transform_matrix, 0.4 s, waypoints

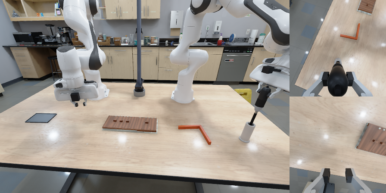R 464 -253 170, 0 0 -100, -26 97 0, 30. L 483 611 272, 19 -50 -84, -94 -34 0, 33. Camera 1050 144 532, -88 -8 -46, -9 100 -1
right matrix: -0.966 -0.258 -0.001 0.464 -0.258 0.966 -0.003 -0.253 0.002 -0.003 -1.000 0.170; gripper: 0.030
left matrix: 0.290 -0.939 0.186 0.483 -0.792 -0.344 -0.505 0.611 0.538 -0.001 -0.843 0.272; gripper: 0.033

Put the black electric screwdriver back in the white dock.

right matrix: -0.966 -0.258 -0.001 0.464 -0.258 0.966 -0.003 -0.253 0.002 -0.002 -1.000 0.170
left matrix: 0.293 -0.938 0.185 0.482 -0.792 -0.346 -0.503 0.612 0.536 0.001 -0.844 0.218; gripper: 0.001
